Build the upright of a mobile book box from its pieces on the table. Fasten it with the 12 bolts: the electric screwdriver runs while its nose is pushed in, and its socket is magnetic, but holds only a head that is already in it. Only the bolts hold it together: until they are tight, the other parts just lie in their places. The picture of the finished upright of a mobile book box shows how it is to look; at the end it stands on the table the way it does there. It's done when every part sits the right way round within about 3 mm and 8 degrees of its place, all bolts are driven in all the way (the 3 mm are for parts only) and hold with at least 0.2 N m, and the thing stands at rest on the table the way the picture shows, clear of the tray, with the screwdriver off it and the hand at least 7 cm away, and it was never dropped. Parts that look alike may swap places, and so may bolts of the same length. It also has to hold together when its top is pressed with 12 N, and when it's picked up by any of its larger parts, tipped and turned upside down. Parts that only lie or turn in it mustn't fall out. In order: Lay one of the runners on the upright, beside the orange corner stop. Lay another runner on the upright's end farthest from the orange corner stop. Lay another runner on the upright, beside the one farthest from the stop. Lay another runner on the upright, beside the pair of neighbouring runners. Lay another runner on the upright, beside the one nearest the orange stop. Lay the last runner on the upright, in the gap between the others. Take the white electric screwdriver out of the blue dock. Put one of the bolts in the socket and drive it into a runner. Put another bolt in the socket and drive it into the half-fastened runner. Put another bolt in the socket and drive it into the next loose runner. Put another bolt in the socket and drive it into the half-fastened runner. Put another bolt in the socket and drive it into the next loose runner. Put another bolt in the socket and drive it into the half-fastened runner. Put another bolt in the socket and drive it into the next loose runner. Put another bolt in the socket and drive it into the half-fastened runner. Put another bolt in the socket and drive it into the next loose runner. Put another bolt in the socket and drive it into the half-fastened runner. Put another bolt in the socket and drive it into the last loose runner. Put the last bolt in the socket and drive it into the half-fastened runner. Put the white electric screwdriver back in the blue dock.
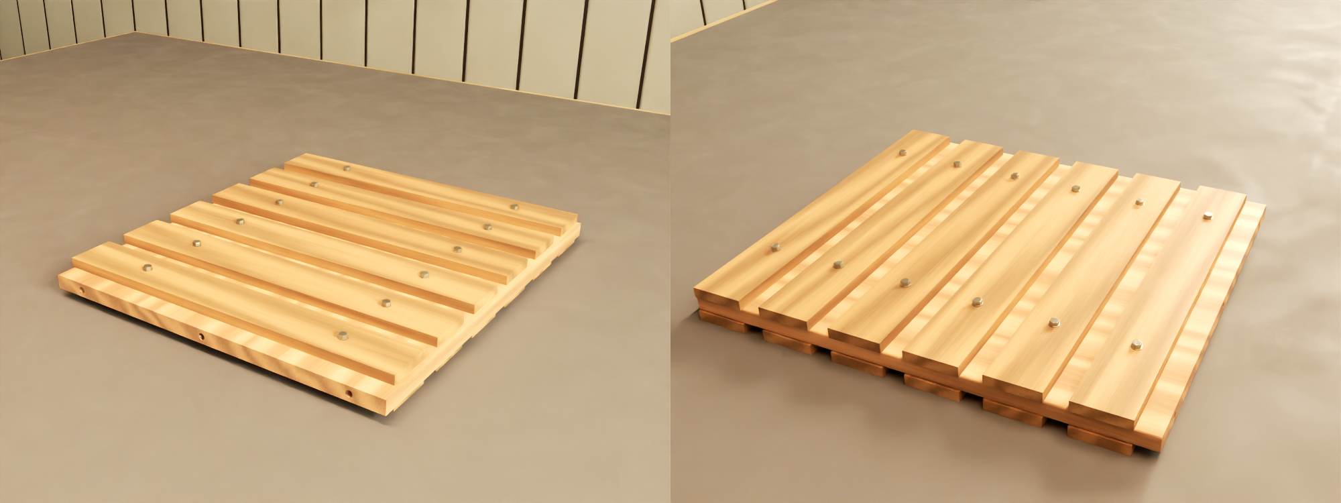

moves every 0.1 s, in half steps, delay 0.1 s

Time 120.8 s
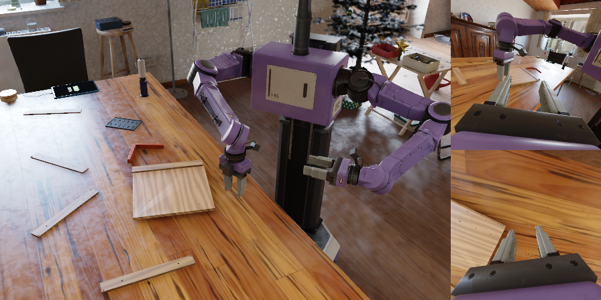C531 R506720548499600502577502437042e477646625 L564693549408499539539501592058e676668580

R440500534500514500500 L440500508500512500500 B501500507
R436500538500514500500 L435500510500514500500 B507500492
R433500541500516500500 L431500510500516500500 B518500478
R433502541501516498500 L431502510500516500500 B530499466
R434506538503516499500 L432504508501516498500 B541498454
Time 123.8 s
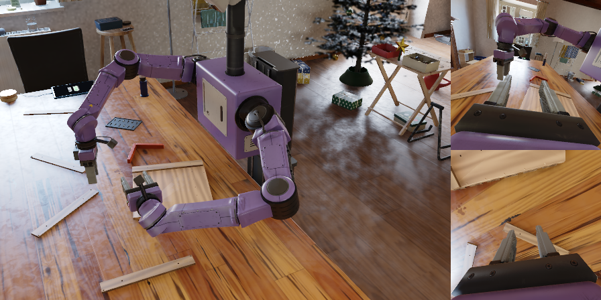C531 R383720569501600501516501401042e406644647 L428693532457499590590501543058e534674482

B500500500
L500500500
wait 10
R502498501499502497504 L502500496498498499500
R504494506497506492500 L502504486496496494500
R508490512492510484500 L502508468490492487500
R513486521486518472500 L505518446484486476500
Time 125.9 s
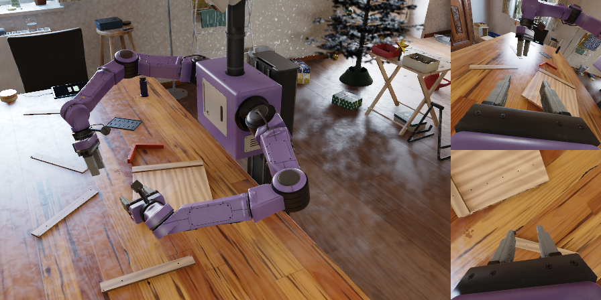C531 R388715577532592479489482402051e403651667 L431700512447531579579486559062e542666482

R522464542469540439500 L518546380464470450500
R520462541469540439500 L521548377464470450503
R518462540469540439500 L523546373465470449500
R518460540469540439503 L525544372463470448497
R518460540468540437500 L527540373463472448500
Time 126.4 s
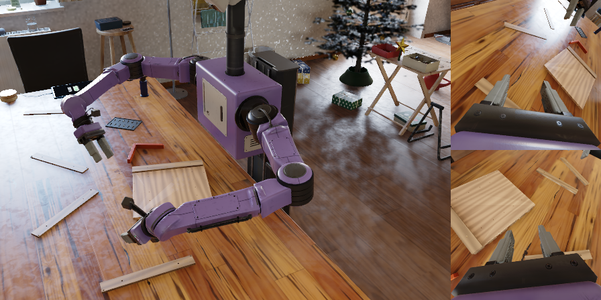C531 R393707585556563447451474417051e407662688 L435710485451568554557479580063e541662481

R516458539468540437500 L529540373462472450500
R514458540467540439500 L531538374462470450500e452500495
R509458541470538442504 L531536374462470450500
R507462540473536445500 L532534377465470449500
R503466534476532453500 L529532382466472451504
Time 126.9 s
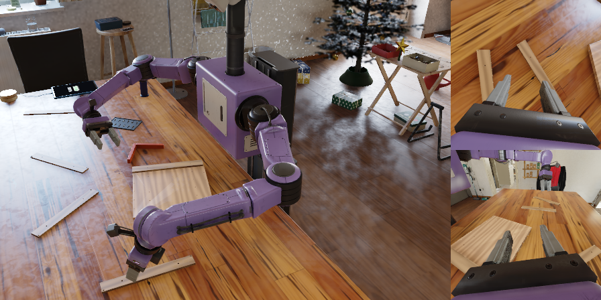C531 R397698594555522419420487442058e417668706 L442718457473594523530486594061e530662480

R502476527480524464500 L526534396468476456500
R501484518485516474500 L517534416473482465497
R501492509491508485500 L510536446482488475500
L501532472
R499498502 L499524491
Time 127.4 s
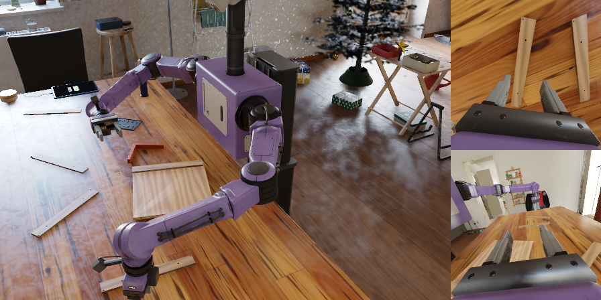C531 R397693598545500410410500455058e422669712 L446726437499600502512498599062e517662481

hold
hold
hold
L499500502498500499500
hold
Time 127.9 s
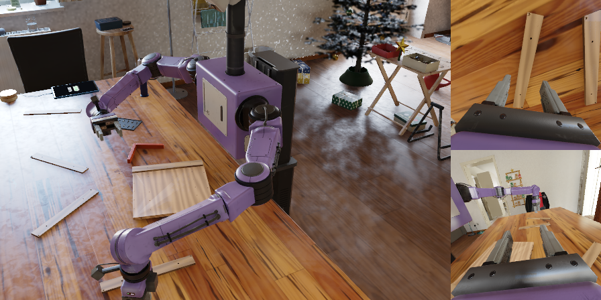C531 R397693598545500411411500455058e422669712 L446728437499600501512499599062e517662482

hold
hold
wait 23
L504506500500500500503
L512518498
L523534497500500500494
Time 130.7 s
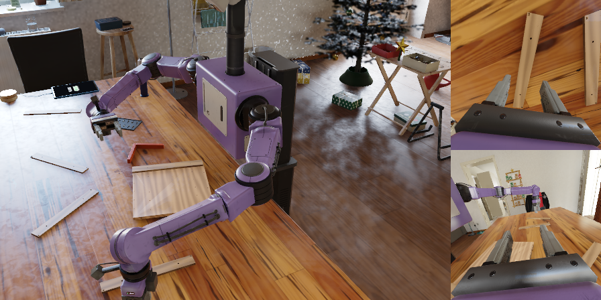C531 R397693598545500411411500455058e422669712 L446728437500600500512500599065e517663482

L535548493
L540556493499500502491
L535554495
L526548496500500500497
L514540497502500501500
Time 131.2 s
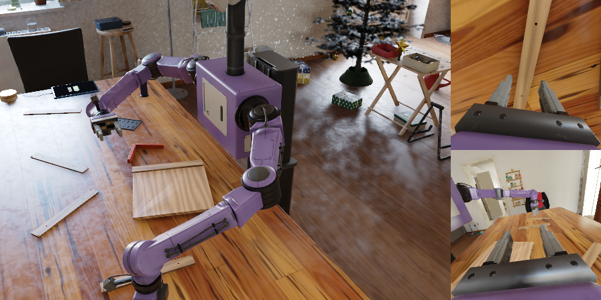C531 R397693598545500411411500455058e422669712 L453739436499600500512500599053e522666481

R500500500 L508534497500500500497
L505532498
L504524500500500500500
L502514501
hold
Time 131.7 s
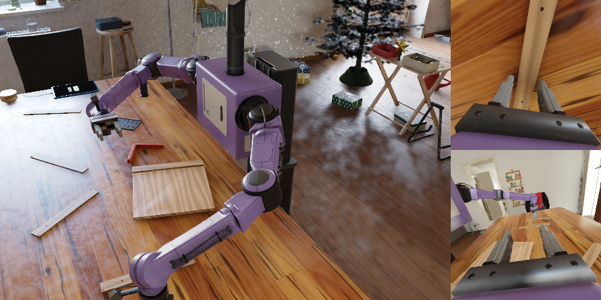C531 R397693598545500411411500455058e422669712 L455746436499600501512499599050e522668482

hold
L500500500500500500497
hold
L500500500500500500496
hold
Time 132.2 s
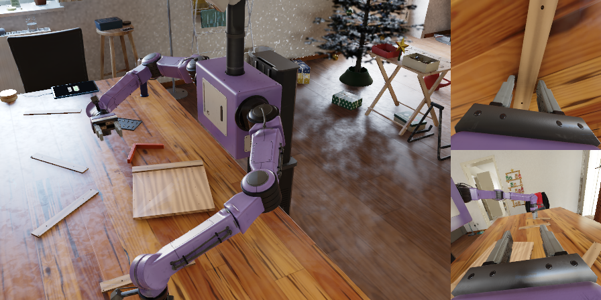C531 R397693598545500411411500455058e422669712 L455746436499600501512499599044e521668482

L500500500500500500460
L500500500500500500460
L500500500500500500490
L500500500500500500490
L500500500500500500490
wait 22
L502498501
L502486501
L503470499
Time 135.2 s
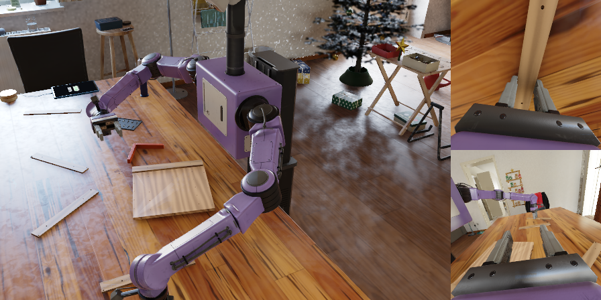C531 R397693598545500411411500455058e422669712 L455746436499600501512499599036e522668481

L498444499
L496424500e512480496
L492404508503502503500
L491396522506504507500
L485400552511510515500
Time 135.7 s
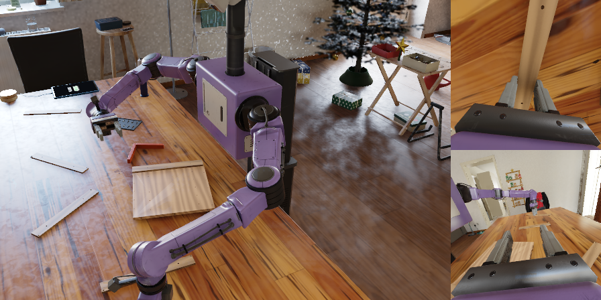C531 R397693598545500411411500455058e422669712 L454729437497600502513499599036e526663481

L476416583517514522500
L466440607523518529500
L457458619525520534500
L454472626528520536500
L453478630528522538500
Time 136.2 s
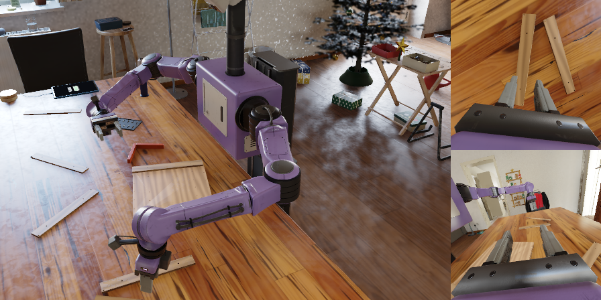C531 R397693598545500411411500455058e422669712 L447716458478596517527489596026e536660481

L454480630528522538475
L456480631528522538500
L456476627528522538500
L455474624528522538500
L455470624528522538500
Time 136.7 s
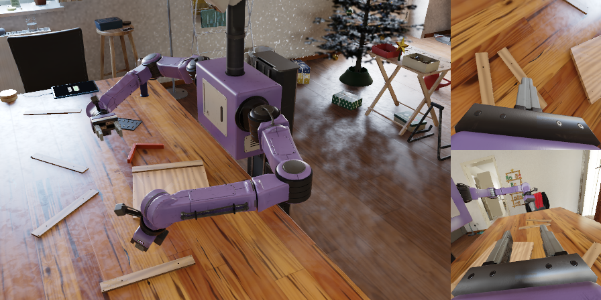C531 R397693598545500411411500455058e422669712 L438712483460583538544482588000e542661481

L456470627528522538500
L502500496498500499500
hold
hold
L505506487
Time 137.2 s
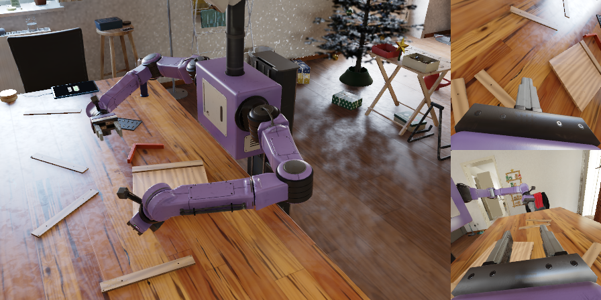C531 R397693598545500411411500455058e422669712 L435710491455578544550481584000e542661482

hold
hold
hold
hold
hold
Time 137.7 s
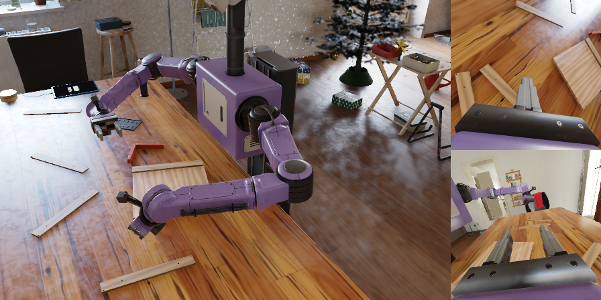C531 R397693598545500411411500455058e422669712 L435710491456578544550481584000e542661481

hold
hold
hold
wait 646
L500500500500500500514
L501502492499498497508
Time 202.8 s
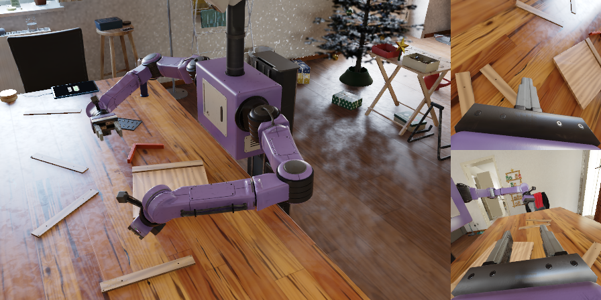C531 R397693598545500411411500455058e422669712 L435710491455578544550481584000e542661481

L505506478495494491504
L507514457490488483500
L512524436483484473524
L516532416476478464500
L519538397470474457516
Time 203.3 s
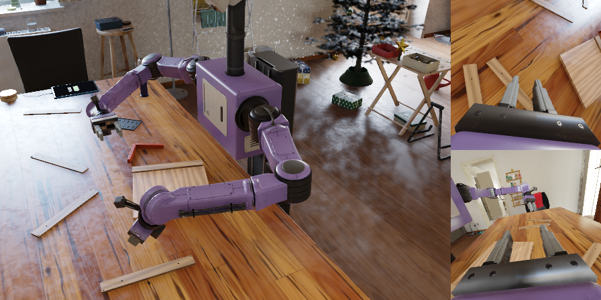C531 R397693598545500411411500455058e422669712 L437714481464587533540482590034e539660481

L520542385467472454500
L522544379466470451512
L522542386467472454500e431502499
Re500500500 L522538401471476460500
L517536429477482471500
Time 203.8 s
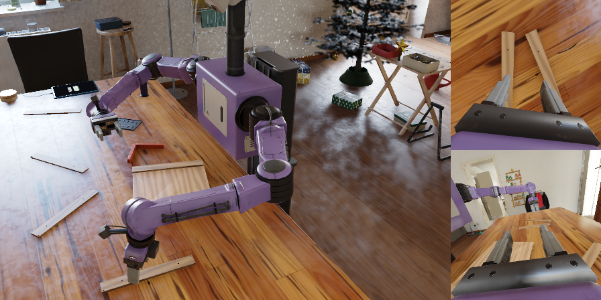C531 R397693598545500411411500455058e422670712 L441722458489599509518493598063e525660480

L511532457485490483500e469506502
Re498500499 L508530482
hold
L501504498498500499500
hold
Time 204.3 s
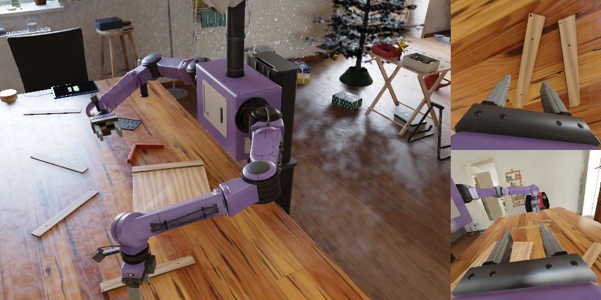C531 R397693598545500411411500455058e422669712 L443728451499600501511499599063e521661481

hold
hold
hold
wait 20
L504506502500500500503
L511516500
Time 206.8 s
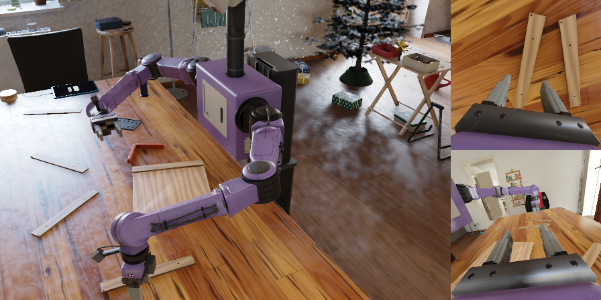C531 R397693598545500411411500455058e422669712 L443728451499600500511500599063e521661481

L522534500500500500493
L533550499
L539560499500500500490
L537558500
L528552501500500500497
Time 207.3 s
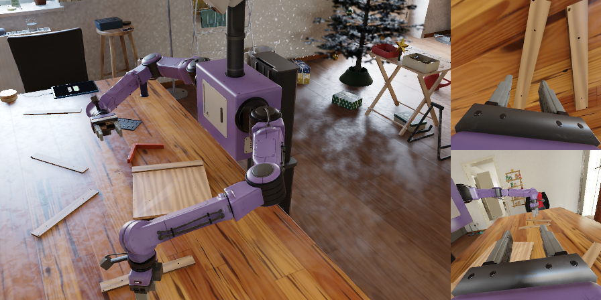C531 R397693598545500411411500455058e422669712 L449737451499600500511500599056e526663481

L517544501
L508536497
L503532497
L502522496
L500512500
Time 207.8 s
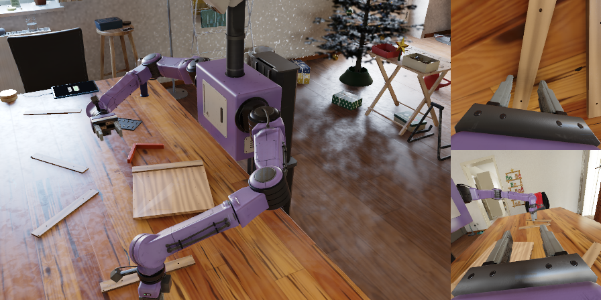C531 R397693598545500411411500455058e422669712 L452746450499600500511500599053e526666481

L500504500500500500503
hold
L500500500500500500492
hold
hold
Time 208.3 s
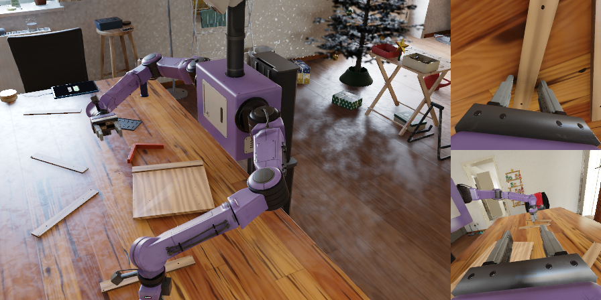C531 R397693598545500411411500455058e422669712 L452747450499600500511500599048e526666481

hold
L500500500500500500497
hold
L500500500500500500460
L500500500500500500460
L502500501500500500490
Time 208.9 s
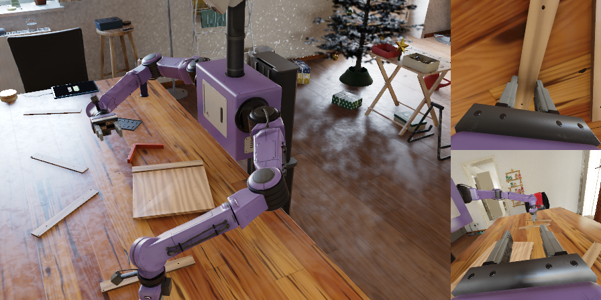C531 R397693598545500411411500455058e422669712 L452747450499600500511500599036e526666481

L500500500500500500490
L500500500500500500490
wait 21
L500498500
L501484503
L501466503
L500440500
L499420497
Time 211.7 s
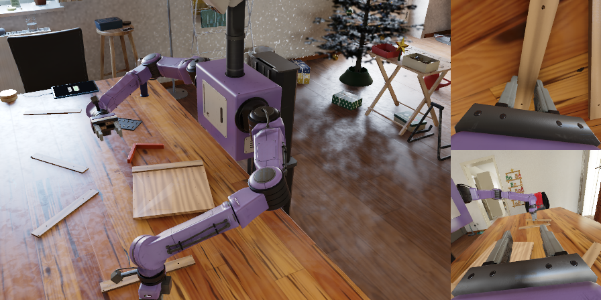C531 R397693598545500411411500455058e422669712 L452743451499600500511500599036e527664481

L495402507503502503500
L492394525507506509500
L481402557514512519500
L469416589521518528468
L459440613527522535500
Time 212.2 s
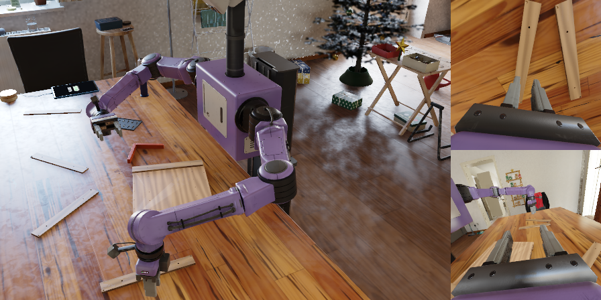C531 R397693598545500411411500455058e422669712 L449721458489599507518495598018e534659480

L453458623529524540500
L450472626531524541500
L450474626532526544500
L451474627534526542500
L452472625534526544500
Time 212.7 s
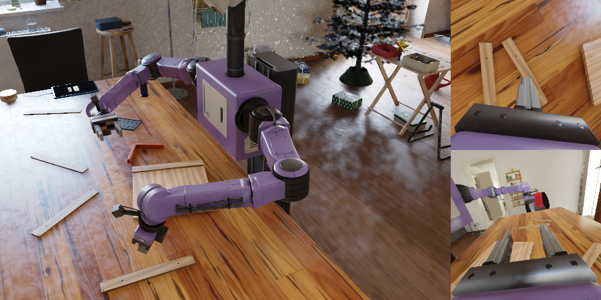C531 R397693598545500411411500455058e422669712 L440714482467590529537484592000e541660481

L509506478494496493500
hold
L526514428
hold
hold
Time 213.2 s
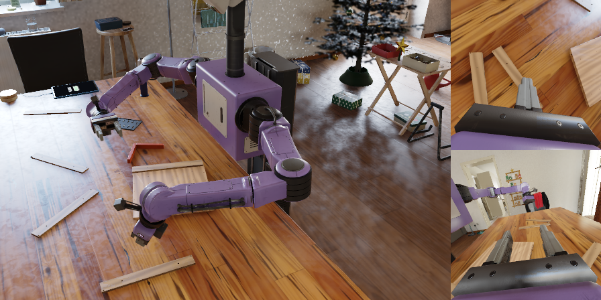C531 R397693598545500411411500455058e422669712 L440714482466589529537484591000e540659481

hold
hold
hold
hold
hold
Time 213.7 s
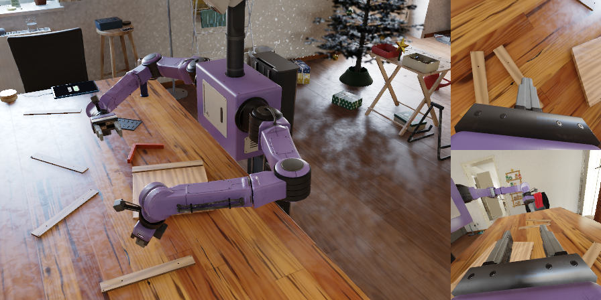C531 R397693598545500411411500455058e422669712 L440714482467590529537484592000e540659481

hold
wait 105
L502500496499498497514
L502502484496496494508
L504506465492492488521
L509516441487488479500
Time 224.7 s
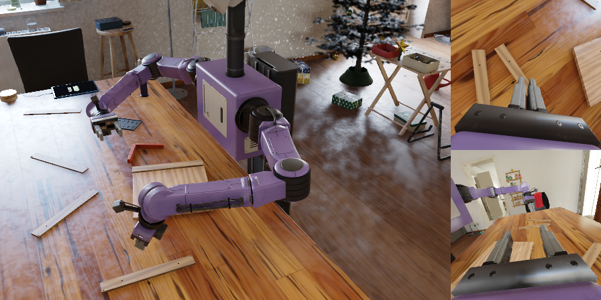C531 R397693598545500411411500455058e422669712 L440715480469591527535485593008e539659481

L514524419479484472538
L519534397474480463500
L521540387473478461516
L519540393474478463500
L515536411476482468500
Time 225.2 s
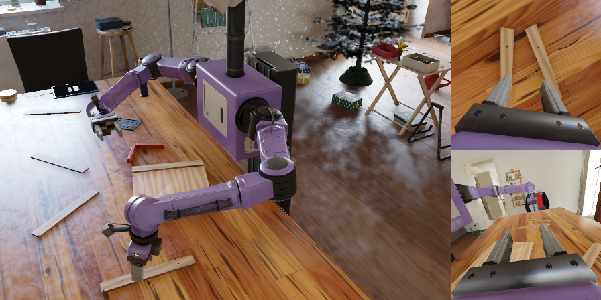C531 R397693598545500411411500455058e422669712 L444722457493600506517495598062e528658480

L509536441482488480500
L505534467
L503524488495498496500
hold
hold
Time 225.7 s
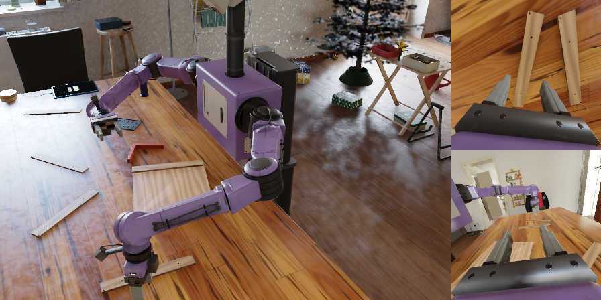C531 R397693598545500411411500455058e422669712 L445728451500600500513500599062e522658481

L500500500
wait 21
L502502501
L509512499
L519526497500500500496e513516499
Re500500500 L530546495
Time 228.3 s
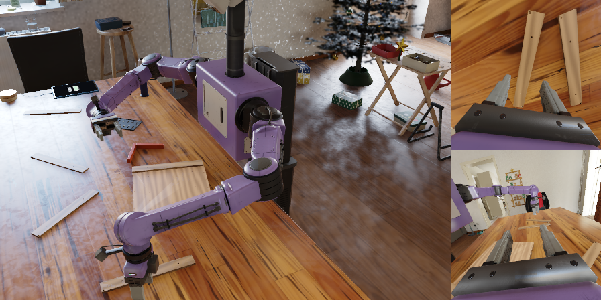C531 R397693598545500411411500455058e422670712 L446729451500600500513500599062e523659481

L535558493e524524499
L534558490
L529556493502500501495
L519544497
L512538498
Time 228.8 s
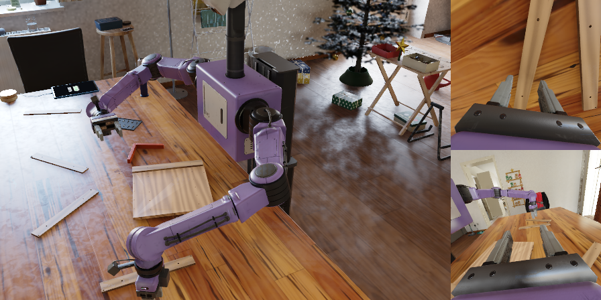C531 R397693598545500411411500455058e422670712 L452740450500600500513500599053e527663480

L506534500
L502528501
hold
L500506500500500500503
hold
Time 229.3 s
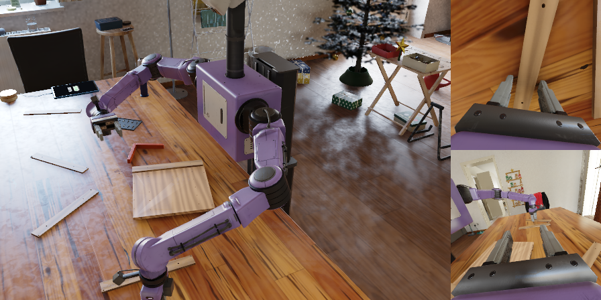C531 R397693598545500411411500455058e422670712 L453747450500600501513499599056e526665481

L500500500500500500491
hold
hold
hold
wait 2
L500500500500500500460
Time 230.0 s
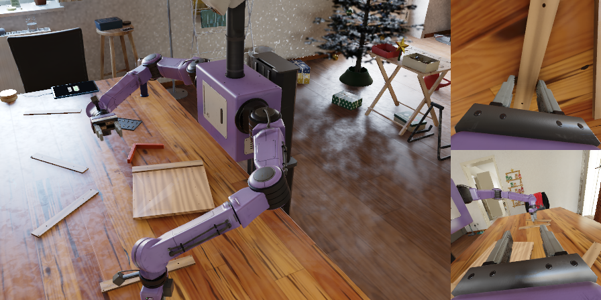C531 R397693598545500411411500455058e422670712 L453747450500600501513499599047e526665481

L500500500500500500460
L500500500498500499490
L502500501500500500490
L502500501500500500490
hold
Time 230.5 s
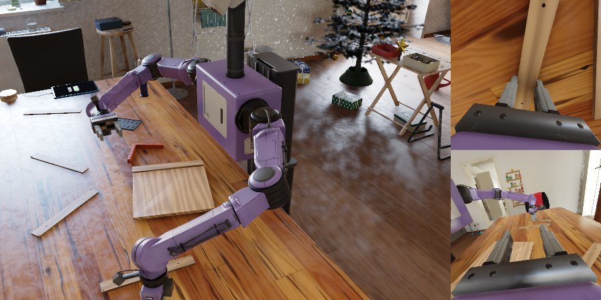C531 R397693598545500411411500455058e422670712 L453747450499600501513499599036e526665481

L500500500
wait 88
L500496500
L498488499
L498478499
L499472502
L500470500
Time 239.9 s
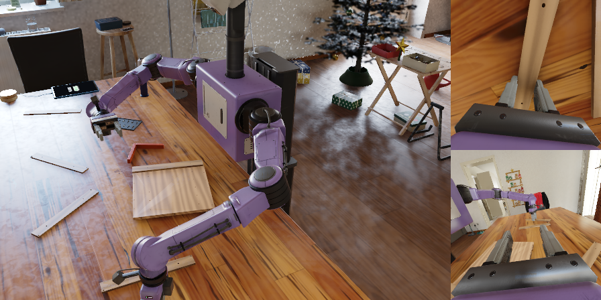C531 R397693598545500411411500455058e422670712 L453744450500600501513500599036e527664480

L500470500
L500472500
L500474500
L500482500
L500488500
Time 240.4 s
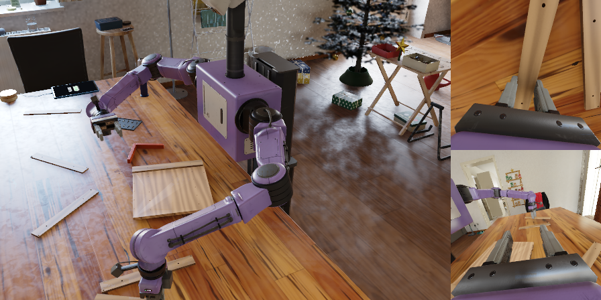C531 R397693598545500411411500455058e422670712 L453738450499600500513500599036e528662480

hold
hold
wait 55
L500496500
L498484499
L497466501
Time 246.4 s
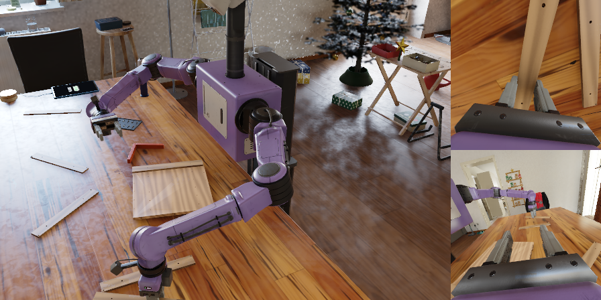C531 R397693598545500411411500455058e422670712 L453737450500600501513499599036e528662480

L492444508501500503500
L488428519504502506500
L483422536508506512500
L478428554513510516500
L474442574517514522500
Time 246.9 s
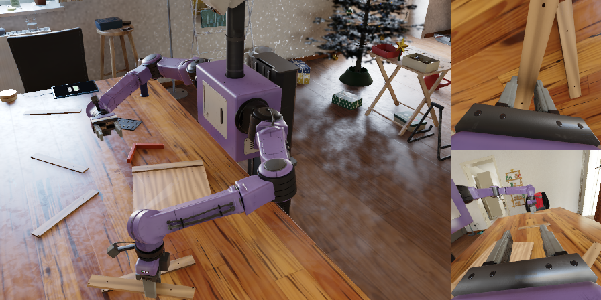C531 R397693598545500411411500455058e422670712 L450721456492600506517496599036e532658480

L471458585520516526500
L469468591521518528500
L465474594522518531500
L463476593524518532500
L462478592524518532500
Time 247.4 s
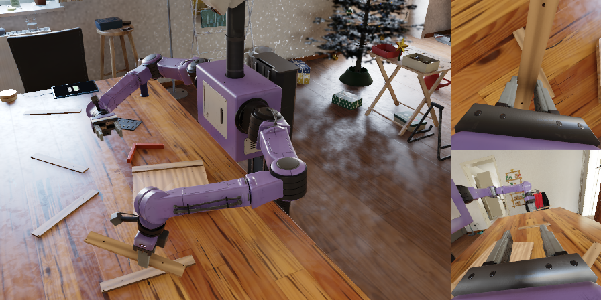C531 R397693598545500411411500455058e422670712 L443715474475595521530487595036e539658481

L462478592524518532500
L461478594524518532500
L463478595524518532500
L463478595524518532500
L463476595523518533500
